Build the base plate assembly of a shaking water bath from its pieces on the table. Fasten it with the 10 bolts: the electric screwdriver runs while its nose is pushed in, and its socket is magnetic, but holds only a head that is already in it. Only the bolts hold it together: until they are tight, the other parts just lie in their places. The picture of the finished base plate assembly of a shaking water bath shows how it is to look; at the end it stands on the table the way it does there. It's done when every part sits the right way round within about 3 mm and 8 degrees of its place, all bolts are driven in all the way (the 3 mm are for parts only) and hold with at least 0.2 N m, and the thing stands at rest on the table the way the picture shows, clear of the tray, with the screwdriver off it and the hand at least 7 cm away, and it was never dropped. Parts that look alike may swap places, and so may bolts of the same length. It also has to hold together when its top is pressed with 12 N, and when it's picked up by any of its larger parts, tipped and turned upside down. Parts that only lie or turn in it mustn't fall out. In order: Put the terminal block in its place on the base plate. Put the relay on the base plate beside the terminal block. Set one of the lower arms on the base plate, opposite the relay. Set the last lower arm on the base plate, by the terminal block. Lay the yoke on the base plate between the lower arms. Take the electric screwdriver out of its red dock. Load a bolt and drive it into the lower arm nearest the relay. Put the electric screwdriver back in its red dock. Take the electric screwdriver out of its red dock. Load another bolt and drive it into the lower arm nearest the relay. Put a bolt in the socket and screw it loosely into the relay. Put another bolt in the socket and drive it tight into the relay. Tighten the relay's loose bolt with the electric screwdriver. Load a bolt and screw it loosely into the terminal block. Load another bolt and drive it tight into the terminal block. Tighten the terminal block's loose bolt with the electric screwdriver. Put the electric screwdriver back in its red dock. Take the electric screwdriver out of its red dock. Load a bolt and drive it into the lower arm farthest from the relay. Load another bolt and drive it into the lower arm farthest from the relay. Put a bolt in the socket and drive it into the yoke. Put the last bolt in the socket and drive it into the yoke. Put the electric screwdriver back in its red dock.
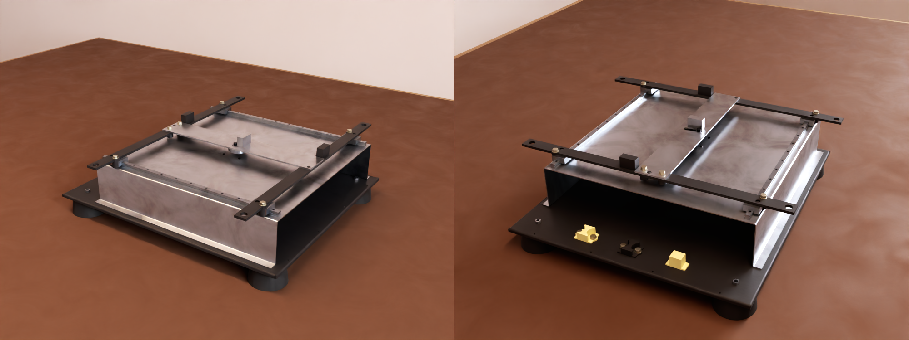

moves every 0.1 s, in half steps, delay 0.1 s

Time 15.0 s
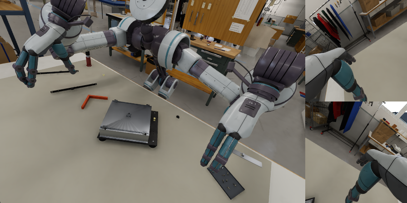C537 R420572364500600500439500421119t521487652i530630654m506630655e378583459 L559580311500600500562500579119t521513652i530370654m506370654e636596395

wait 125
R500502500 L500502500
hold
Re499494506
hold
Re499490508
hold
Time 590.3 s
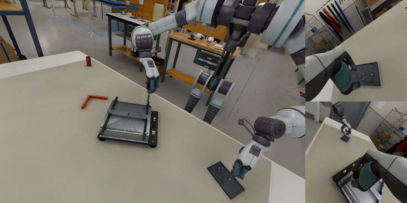C537 R512610424500600501538501408022t521534653i534576654m509577654e494566558 L617648331493599491560511579002t524458633i527425635m509445592e746579389

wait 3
Rt503525492
hold
R500500500
R501504502498502501500
R503506500
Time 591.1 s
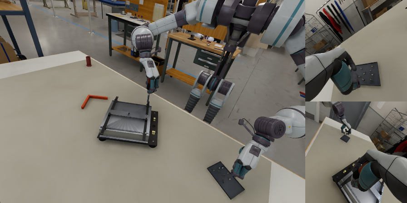C537 R512611424500600501538501408022t521534653i534576654m509577654e494567558 L617648331493599491560511579002t524458633i527425635m509445592e746579389

R502504499
R500502500
R500502500
R500502500
R500504500
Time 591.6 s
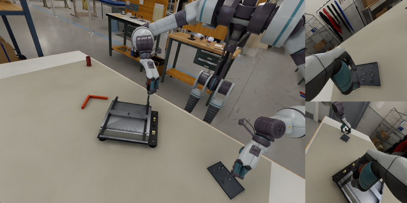C537 R512612424500600501537501407022t521534653i534576654m509577654e494567559 L617648331493599491560511579002t524458633i527425635m509445592e746579389

R500502500
R501502502
R502502499
R502502499i497488496
R500504500
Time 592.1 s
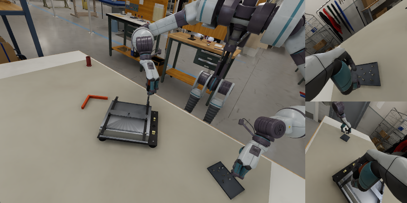C537 R512613424500600500537501407022t521534653i534576654m509577654e494567559 L617648331493599491560511579002t524458633i527425635m509445592e746579389

R500498500
hold
Ri498488496
hold
hold
hold
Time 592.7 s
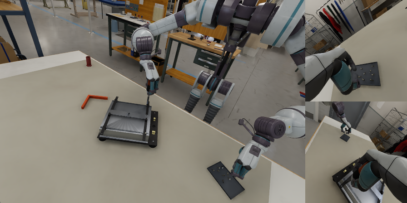C537 R512613424500600501537501407022t521534653i533576654m509577654e494568559 L617648331493599491560511579002t524458633i527425635m509445592e746579389

hold
hold
hold
hold
R500500500
R500502500
R500502500t502525492
R500498500
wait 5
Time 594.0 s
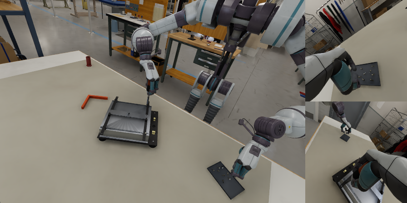C537 R512613424500600501537501407022t521534653i533576654m509577654e494568559 L617648331493599491560511579002t524458633i527425635m509445592e746579389

hold
R501498502
R504498505
R501500504
R496500501
R495500497
R498500491
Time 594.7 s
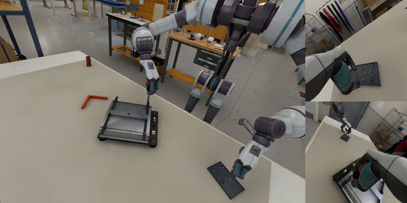C537 R512613424500600500537500407022t521534653i533576654m509577654e494567560 L617648331493599491560511579002t524458633i527425635m509445592e746579389

R503500495
R507500499i498489496
R505500503
R502500506
R498500504
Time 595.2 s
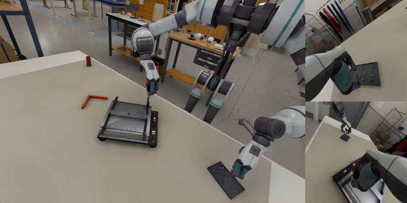C537 R513613424499600501537501407022t521534653i533576654m509577654e494568559 L617648331493599491560511579002t524458633i527425635m509445592e746579389

R494500499
R495500497
R499500493
R503500495
R504500499
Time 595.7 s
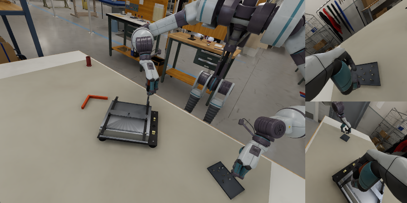C537 R512613424500600501537501407022t521534653i533576654m509576654e494568558 L617648331493599491560511579002t524458633i527425635m509445592e746579389

R504500502t502525492
R501500504
R498500504
R496500501
R496500498
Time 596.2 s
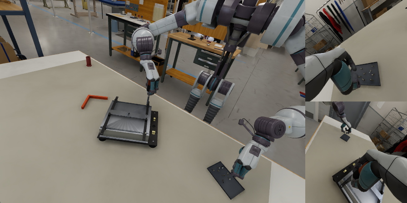C537 R513613424499600501537501407022t521534653i533576654m509577654e494567559 L617648331493599491560511579002t524458633i527425635m509445592e746579389

R499500496
R503500497
R506500501
hold
R501500502
